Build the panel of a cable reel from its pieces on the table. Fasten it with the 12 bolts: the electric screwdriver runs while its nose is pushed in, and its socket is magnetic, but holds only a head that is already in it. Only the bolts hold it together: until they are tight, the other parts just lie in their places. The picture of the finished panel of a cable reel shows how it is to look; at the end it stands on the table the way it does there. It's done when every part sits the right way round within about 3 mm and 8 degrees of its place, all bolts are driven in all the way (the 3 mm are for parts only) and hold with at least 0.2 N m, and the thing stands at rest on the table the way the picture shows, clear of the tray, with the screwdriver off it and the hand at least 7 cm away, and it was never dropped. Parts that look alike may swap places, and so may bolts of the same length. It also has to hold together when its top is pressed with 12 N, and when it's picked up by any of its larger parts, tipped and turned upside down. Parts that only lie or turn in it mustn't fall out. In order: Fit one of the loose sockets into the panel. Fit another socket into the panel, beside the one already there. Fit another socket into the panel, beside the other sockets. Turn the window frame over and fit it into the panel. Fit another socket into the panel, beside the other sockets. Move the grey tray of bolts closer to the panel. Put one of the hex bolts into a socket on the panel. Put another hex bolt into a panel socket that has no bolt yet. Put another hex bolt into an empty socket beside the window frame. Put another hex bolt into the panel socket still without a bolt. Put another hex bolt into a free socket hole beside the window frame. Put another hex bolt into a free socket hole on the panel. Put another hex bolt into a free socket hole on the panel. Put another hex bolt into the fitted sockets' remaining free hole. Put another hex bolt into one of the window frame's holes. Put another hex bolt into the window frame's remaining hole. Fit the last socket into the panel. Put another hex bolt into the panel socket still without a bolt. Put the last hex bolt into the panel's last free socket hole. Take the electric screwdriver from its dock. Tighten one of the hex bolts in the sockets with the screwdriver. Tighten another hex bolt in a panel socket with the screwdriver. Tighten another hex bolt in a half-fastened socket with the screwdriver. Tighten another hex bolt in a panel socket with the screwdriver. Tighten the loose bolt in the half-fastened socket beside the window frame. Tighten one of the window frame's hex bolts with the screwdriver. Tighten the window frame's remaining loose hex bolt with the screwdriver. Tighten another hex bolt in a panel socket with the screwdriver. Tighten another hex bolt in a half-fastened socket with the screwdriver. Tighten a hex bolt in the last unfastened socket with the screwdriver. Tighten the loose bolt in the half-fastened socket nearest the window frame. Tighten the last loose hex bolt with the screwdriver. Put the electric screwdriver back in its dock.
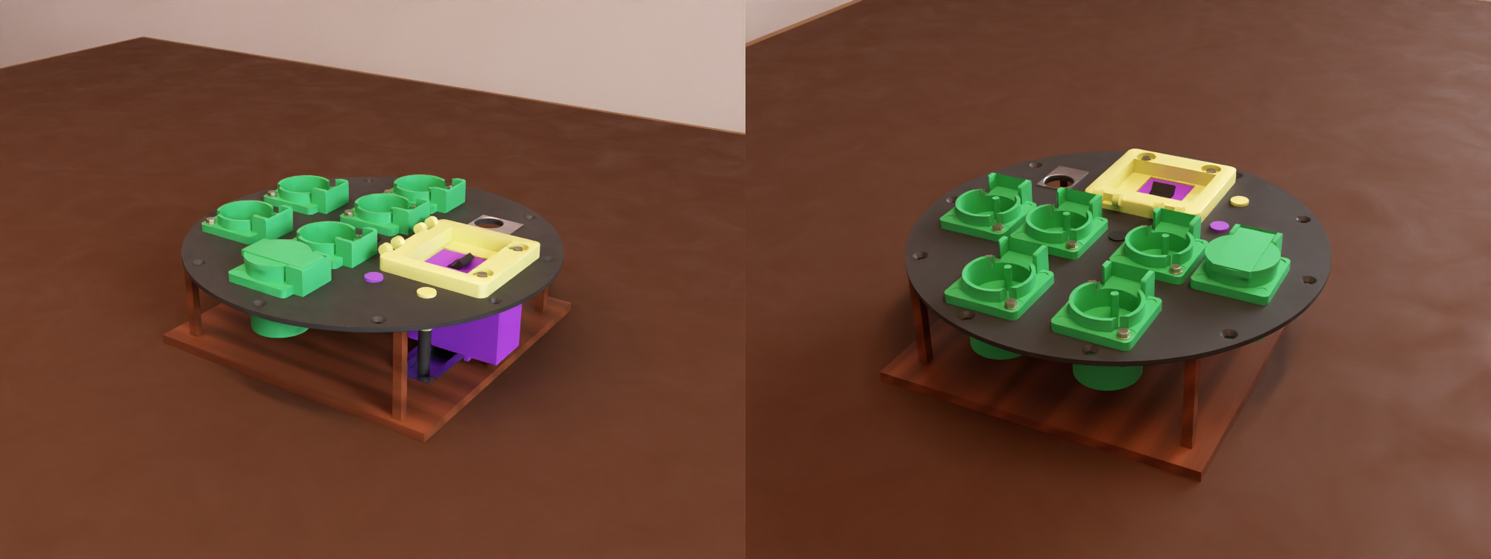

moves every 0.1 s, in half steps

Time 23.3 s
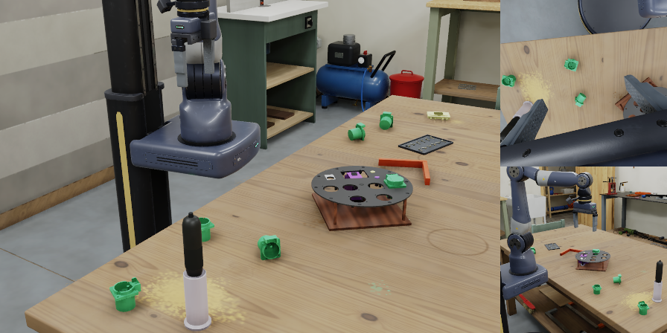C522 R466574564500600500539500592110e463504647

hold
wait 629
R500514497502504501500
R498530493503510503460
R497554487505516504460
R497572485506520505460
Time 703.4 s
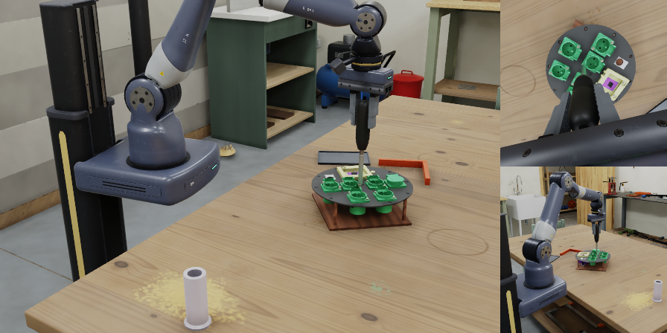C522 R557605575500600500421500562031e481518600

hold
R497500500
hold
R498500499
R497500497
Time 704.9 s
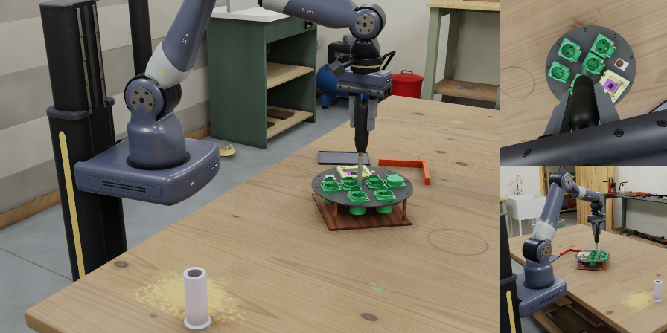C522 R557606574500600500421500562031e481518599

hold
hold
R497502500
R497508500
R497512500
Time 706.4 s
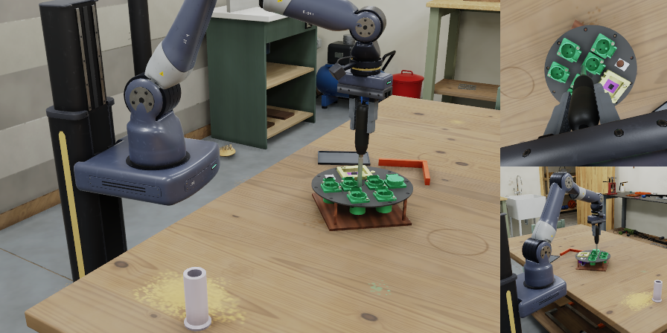C522 R557608575500600500421500562031e482519599

hold
hold
hold
hold
R498514499
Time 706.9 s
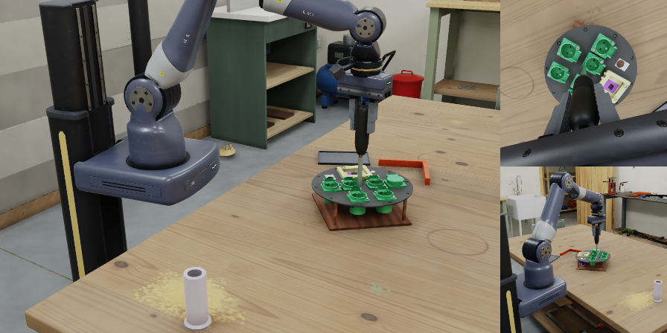C522 R557608575500600500421500562031e482519599

hold
hold
hold
hold
hold
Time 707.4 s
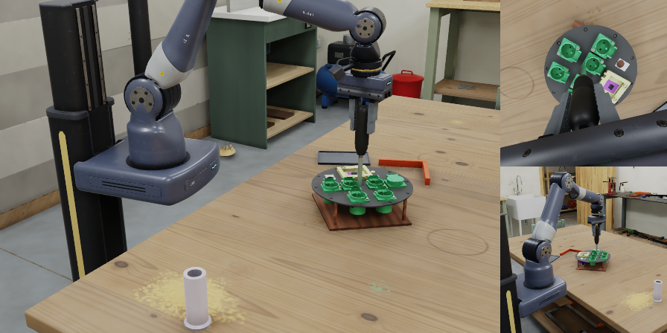C522 R557608574500600500421500562031e482519599

hold
hold
R500514500
hold
hold
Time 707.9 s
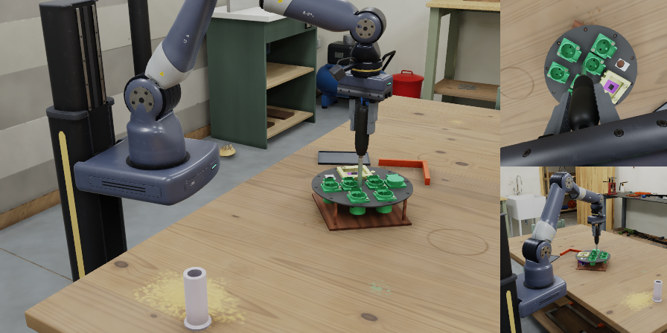C522 R557608575500600500421500562031e482519599

hold
hold
hold
R498514499
hold
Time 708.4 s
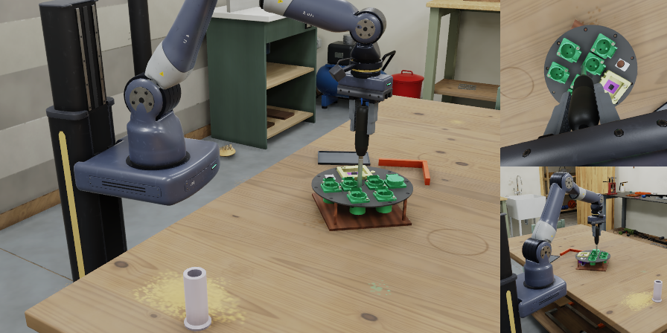C522 R557609575500600500421500562031e482519599

hold
hold
hold
hold
hold
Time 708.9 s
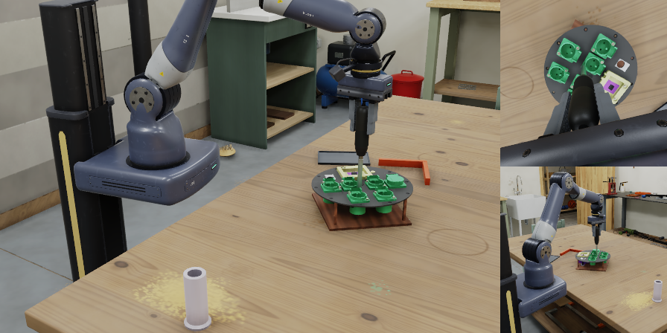C522 R557609575500600500421500561031e482519599

hold
hold
hold
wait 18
R500506500500494500500
R500498500500490500500
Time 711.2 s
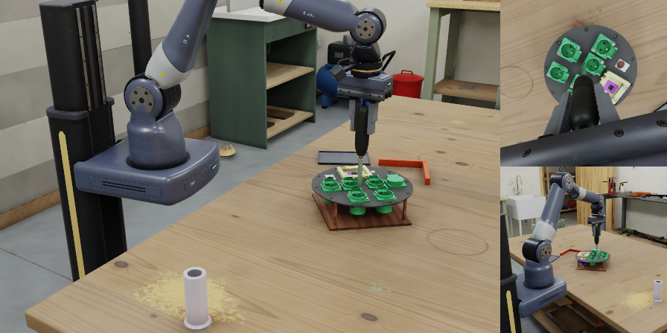C522 R557608574500600501420499559031e482519599

R497492500
R497488500
R497476500
R497466497
R489470491
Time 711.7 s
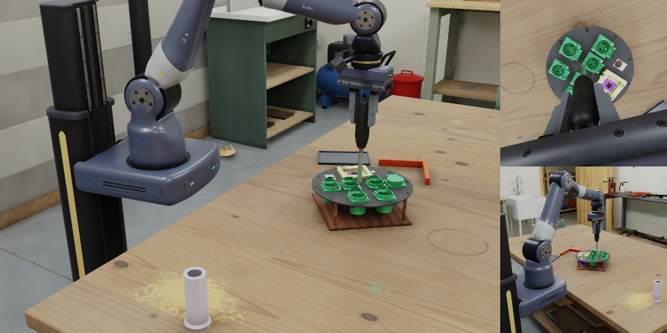C522 R556603574500600500419500558031e480518599

R483478480500502500500
R472486468500504500500
R468496463500506500500
R472506468500506500500
R478512476500504500500
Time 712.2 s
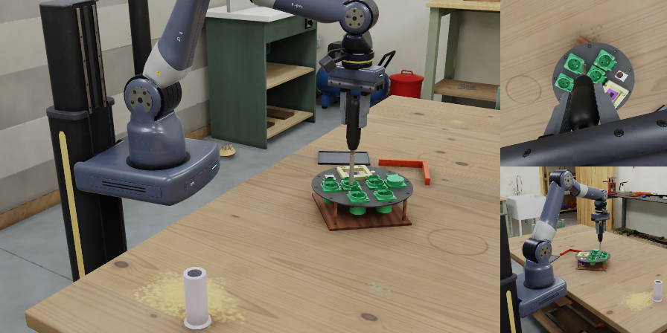C522 R550602566500600501421500561031e476516597

R488512487
R494508498
R499504502
hold
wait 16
R497500500
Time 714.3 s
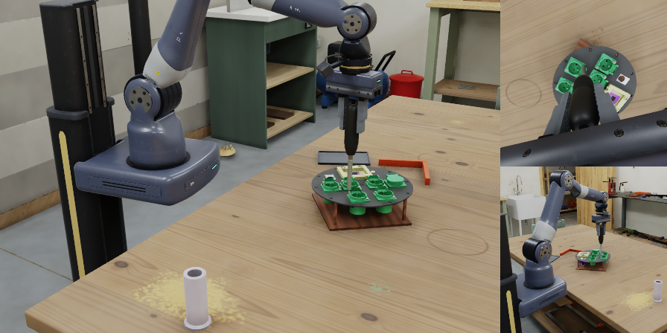C522 R549604565500600501421500562031e476516597

R497504500
R498506499
R500504500
hold
R499500502
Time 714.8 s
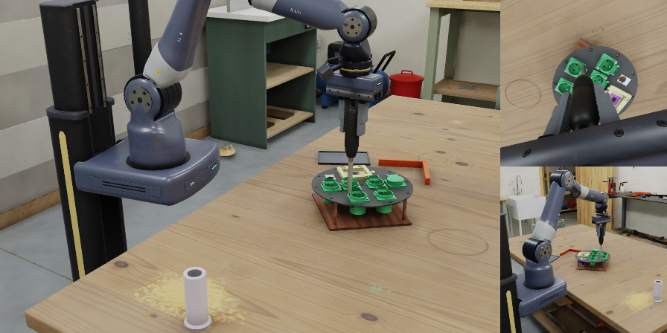C522 R549606565500600500421500562031e477516596

R497502500
R498508499
R498512499
R498518499
R497516500
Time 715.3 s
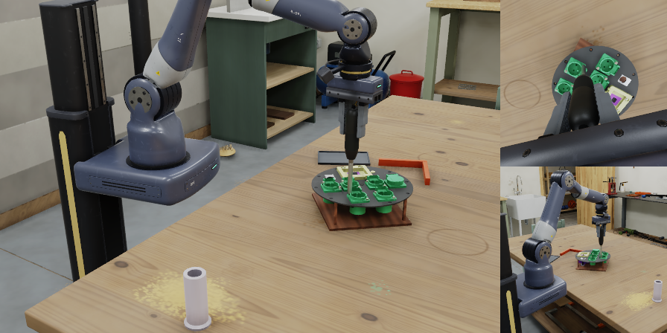C522 R550607565500600501421500562031e477517596

R497512500
hold
hold
hold
hold
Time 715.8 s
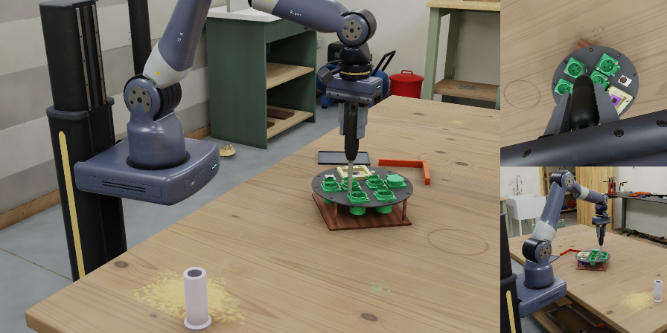C522 R549608565500600501421500562031e477517596

R498512499
hold
R498514499
hold
hold
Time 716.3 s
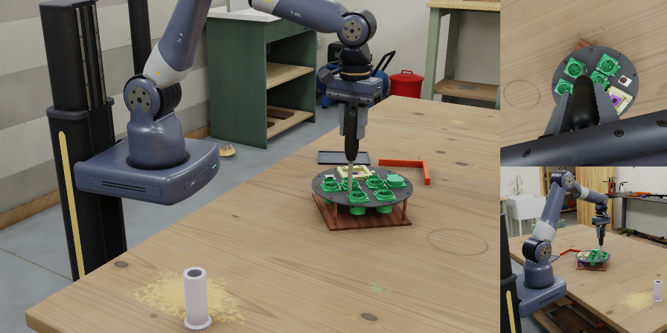C522 R549608565500600501421500562031e478517596

hold
hold
hold
hold
R500514500
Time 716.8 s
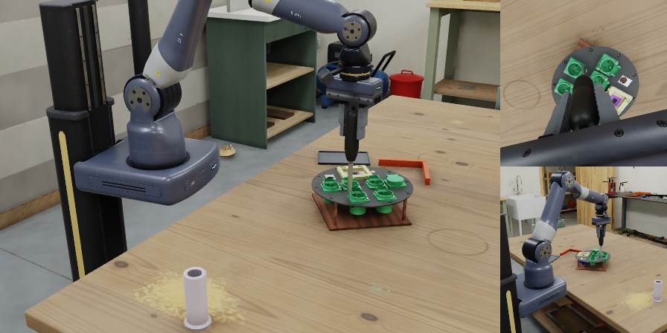C522 R550608565500600501421500562031e478517596

hold
hold
hold
hold
hold
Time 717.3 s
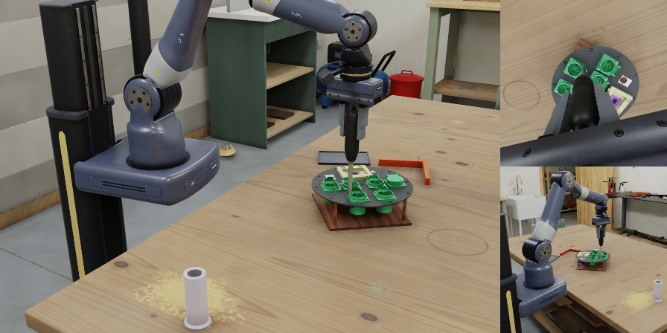C522 R550608565500600501421500562031e478517596

hold
R498512499
hold
R498512499
hold
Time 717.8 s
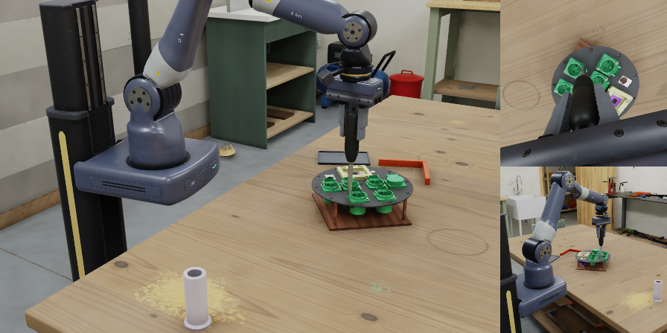C522 R550608565500600501421500562031e478517596

R498512499
hold
R498512499
hold
R498512499
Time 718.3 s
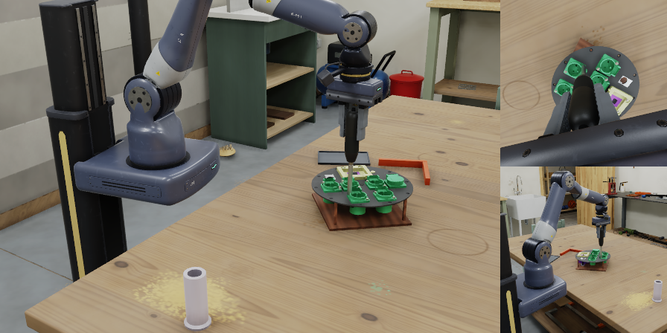C522 R550609565500600501421500562031e478517596

hold
hold
hold
hold
hold
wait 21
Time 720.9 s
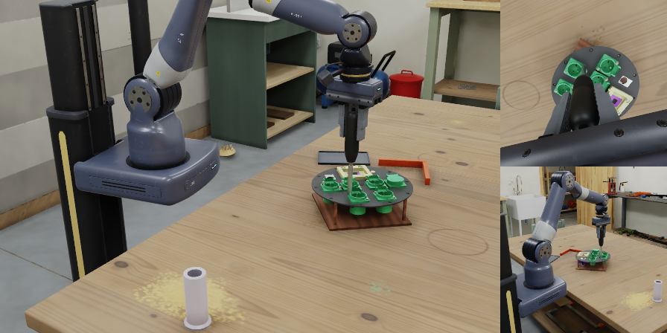C522 R550609565500600501421500562031e478517596

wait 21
R498506499498496499500
R498500499498490499500
R498492499
R498488499500496500500
R498480499
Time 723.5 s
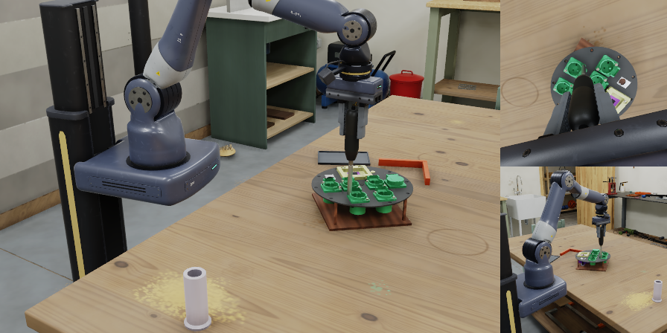C522 R550608565500600501418500558031e477517596

R499466502
R494468508498502499500
R490476515498504499500
R484486526500504500500
R480494533502506501500
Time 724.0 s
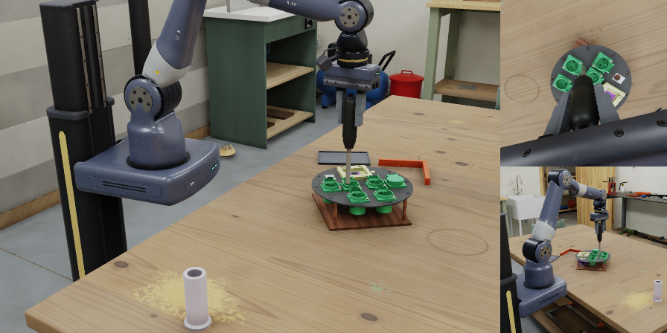C522 R548601568501600500419500559031e474514599

R481504529500506500500
R486510520500504500500
R493514512
R496512505
R497506500
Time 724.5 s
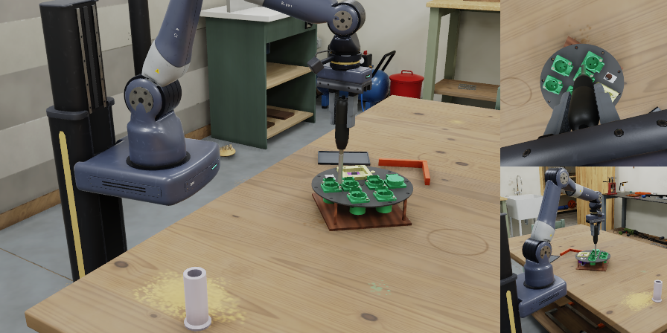C522 R545604573500600500421500562031e472513601

hold
R498498499
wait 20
R497500500
R499502502
R500502500
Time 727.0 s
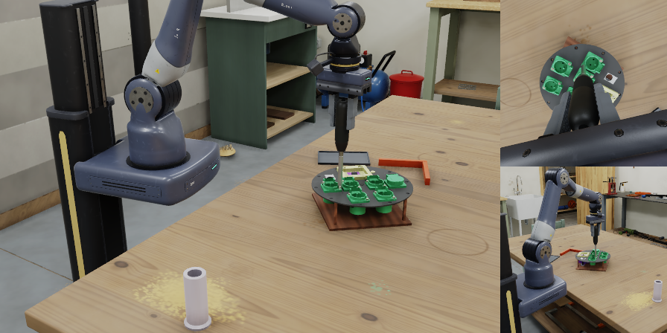C522 R545605573500600500421500562031e472513601

R498502499
hold
R497500500
hold
R497498500
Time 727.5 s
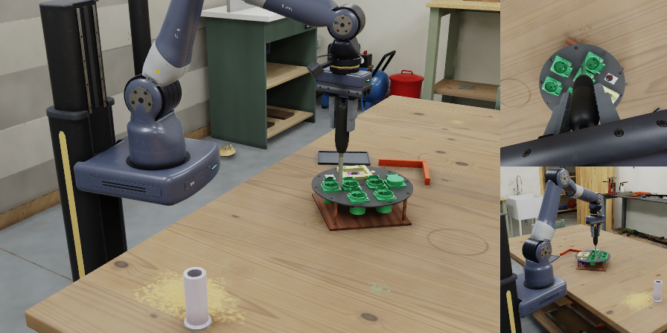C522 R545606573500600500421500562031e472513600

R497502500
R497506500
R497510500
R497516500
R498516499
